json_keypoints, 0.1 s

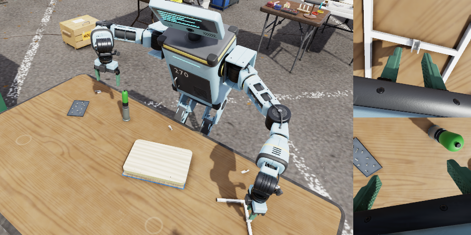R 398 -333 257, 0 0 -100, -26 97 0, 110. L 521 607 67, 0 -1 -100, 83 56 -1, 34. Base. Camera 1239 639 1094, -65 -40 -65, -57 82 7
{"right": {"points": [398.8, -333.0, 377.0, 415.2, -396.0, 257.1, 381.7, -270.4, 256.9]}, "left": {"points": [521.9, 607.7, 186.8, 543.8, 622.1, 66.7, 498.9, 592.0, 67.0]}, "base": [0.0, 0.0, 0.000]}

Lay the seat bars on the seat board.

{"right": {"points": [398.7, -332.8, 376.9, 415.1, -396.0, 257.1, 381.8, -270.4, 256.8]}, "left": {"points": [524.1, 609.5, 176.3, 546.0, 623.7, 56.1, 501.0, 593.8, 56.5]}}
